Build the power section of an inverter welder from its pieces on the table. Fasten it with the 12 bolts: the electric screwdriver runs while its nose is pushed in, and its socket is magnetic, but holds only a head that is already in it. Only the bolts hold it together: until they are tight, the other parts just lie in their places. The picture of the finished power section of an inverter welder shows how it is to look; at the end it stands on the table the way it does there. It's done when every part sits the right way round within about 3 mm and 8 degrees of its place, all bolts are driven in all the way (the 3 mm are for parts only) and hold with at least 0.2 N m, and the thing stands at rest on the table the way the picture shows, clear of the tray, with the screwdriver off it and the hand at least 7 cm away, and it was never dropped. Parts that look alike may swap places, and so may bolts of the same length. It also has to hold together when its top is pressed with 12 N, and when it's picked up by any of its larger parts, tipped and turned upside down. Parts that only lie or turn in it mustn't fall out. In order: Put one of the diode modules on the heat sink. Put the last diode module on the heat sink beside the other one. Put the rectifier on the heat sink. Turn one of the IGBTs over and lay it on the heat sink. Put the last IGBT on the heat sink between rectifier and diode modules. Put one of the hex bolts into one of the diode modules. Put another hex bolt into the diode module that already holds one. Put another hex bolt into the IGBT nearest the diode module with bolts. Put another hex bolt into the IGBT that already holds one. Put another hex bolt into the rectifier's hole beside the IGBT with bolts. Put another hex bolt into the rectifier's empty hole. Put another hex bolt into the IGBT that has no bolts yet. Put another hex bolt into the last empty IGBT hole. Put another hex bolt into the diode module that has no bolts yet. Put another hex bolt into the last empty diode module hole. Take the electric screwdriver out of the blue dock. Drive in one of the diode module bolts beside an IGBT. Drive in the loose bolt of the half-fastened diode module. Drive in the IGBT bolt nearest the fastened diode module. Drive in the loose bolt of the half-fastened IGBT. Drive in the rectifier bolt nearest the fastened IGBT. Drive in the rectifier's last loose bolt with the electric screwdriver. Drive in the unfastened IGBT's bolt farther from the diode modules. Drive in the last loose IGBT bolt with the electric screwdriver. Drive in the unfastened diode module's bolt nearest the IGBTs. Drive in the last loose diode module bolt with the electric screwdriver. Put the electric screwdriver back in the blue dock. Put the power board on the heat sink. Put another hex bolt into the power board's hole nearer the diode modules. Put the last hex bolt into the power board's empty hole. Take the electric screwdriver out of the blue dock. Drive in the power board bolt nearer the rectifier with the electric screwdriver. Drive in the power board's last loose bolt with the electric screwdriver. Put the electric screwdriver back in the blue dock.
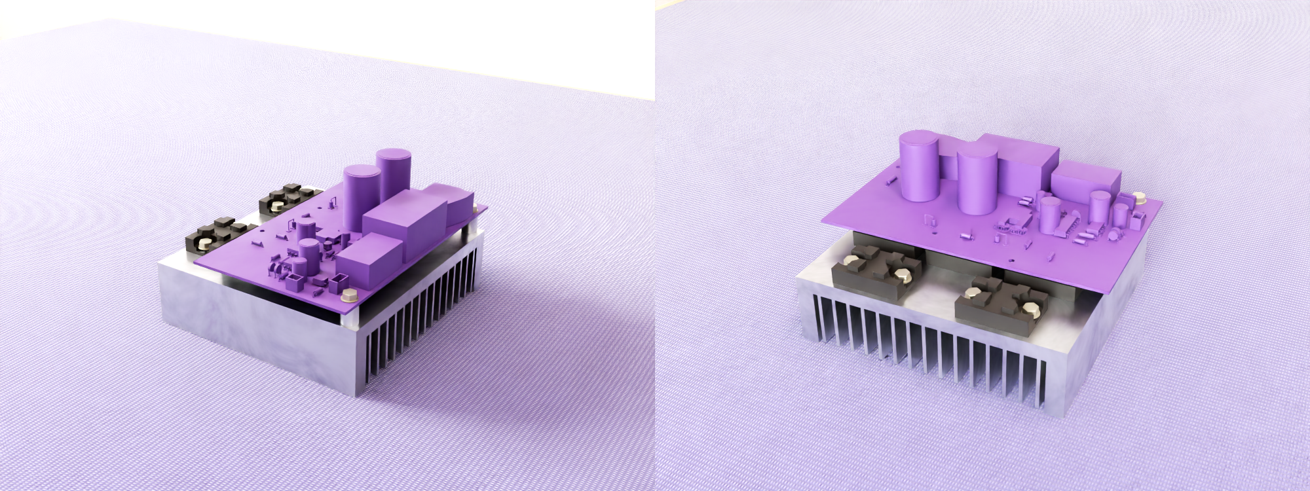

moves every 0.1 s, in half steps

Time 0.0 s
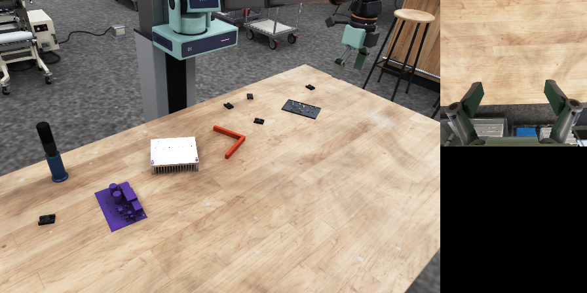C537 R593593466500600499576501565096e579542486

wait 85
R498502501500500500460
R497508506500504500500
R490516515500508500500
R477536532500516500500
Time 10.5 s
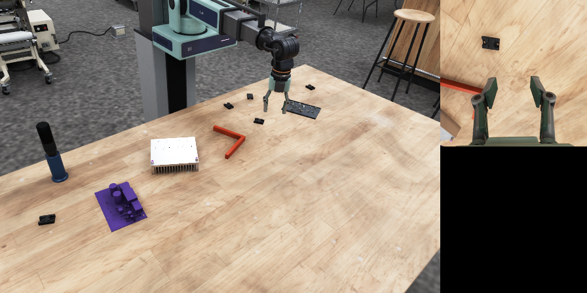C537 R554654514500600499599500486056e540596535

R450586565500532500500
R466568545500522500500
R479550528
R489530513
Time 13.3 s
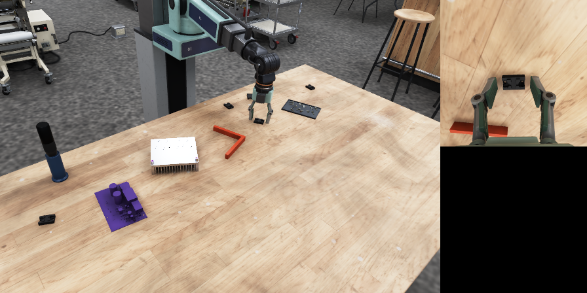C537 R545672527500600499596500471056e531611548

R500504500
R500502500500500500470
hold
hold
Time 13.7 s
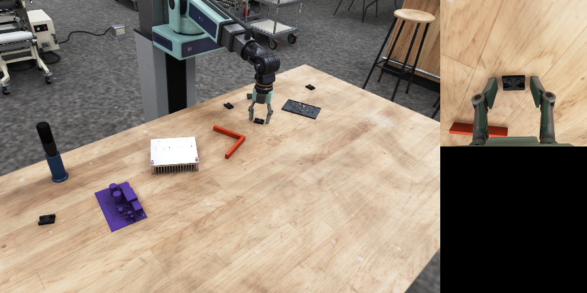C537 R545672527500600499596500471046e531612548

hold
hold
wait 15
R500496500
R500486500
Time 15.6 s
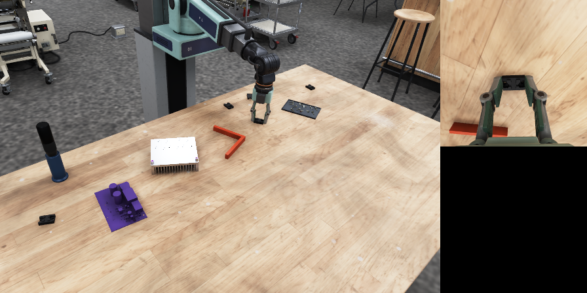C537 R545672527500600499596500471037e531611548

R497466499
R494440497500498500500
R482426489500496500500
R460428474500492500500
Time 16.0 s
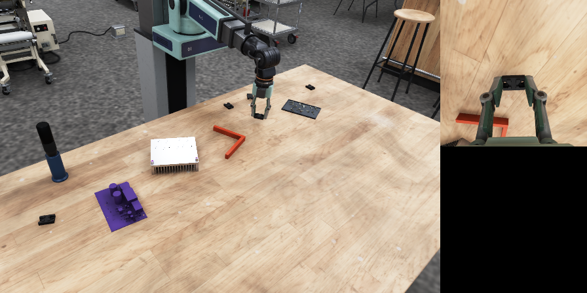C537 R544665527500600499596500472037e530605548

R434444457500488500500
R411464440500484500500
R395478428501480502500
R387486422501478502500
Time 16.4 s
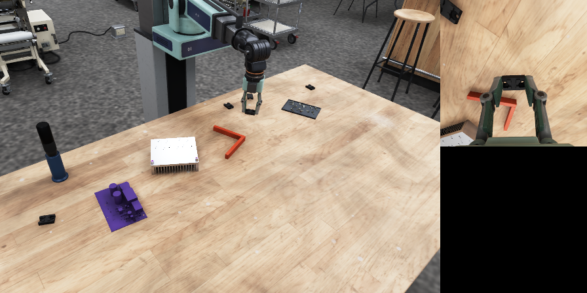C537 R532657519500600499598500479037e520599541

R382488417501476502500
R379490417498476501500
R378492415498476501500
R378494415498478501500
